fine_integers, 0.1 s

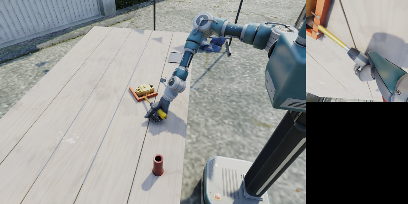R 597 15 797, 76 62 -21, -23 -5 -97, 0, tips 10 47 121, 17 51 124, 6 39 72, -10 39 71, -22 38 69. Base. Camera 422 677 1538, 15 -71 -69, -98 -20 -1
59650,1483,79657,-16006,8634,-5565,0,1030,4665,12124,1716,5141,12382,644,3872,7202,-998,3948,7095,-2239,3773,6869,0,0,0

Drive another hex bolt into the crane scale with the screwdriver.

59649,1380,79703,-16057,8653,-5555,25,1891,7289,10681,2293,2495,10771,671,3963,6871,-1035,4011,6685,-2090,3916,5967,-5,-2,-3
